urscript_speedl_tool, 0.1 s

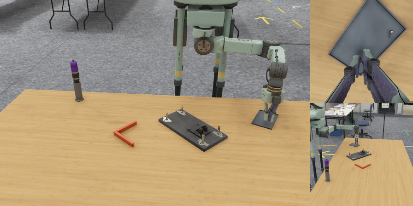R 536 752 1168, 0 100 0, 99 0 11, 6. Base. Camera 788, 0 50 87, 100 1 0

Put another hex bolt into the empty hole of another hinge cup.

speedl(in_tool([0.013, -0.108, -0.104, -0.01, 0.00, 0.65]), a=5)
rq_move(255)
set_base([0.000, 0.000, 0.00])
